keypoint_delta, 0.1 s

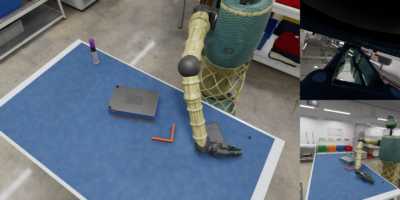R 518 1342 593, 97 25 -6, 6 0 100, 16. Base. Camera 2132, -1 81 59, 100 1 0

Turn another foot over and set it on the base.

R501500500500500507499500493 B500500500
